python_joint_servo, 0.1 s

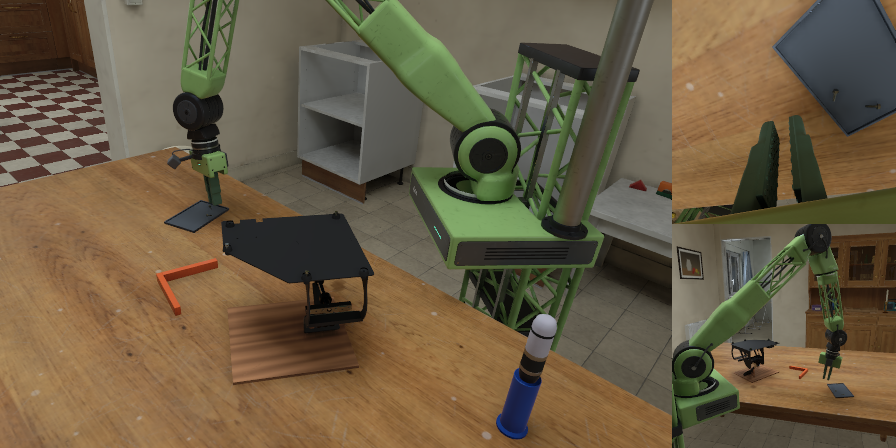R joints 12 44 123 14 22 122, 680 -115 61, -12 12 -99, 52 -84 -16, 13. Torso joints 651. Base. Camera 520 1033 643, -11 -87 -48, -99 10 5
arm.servo_j([0.217, 0.766, 2.144, 0.239, 0.376, 2.134])
arm.gripper.move(0.013)
torso.move(0.651)
base.move(0.000, 0.000, 0.000)

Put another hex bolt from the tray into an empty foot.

arm.servo_j([0.225, 0.792, 2.127, 0.108, 0.286, 2.374])
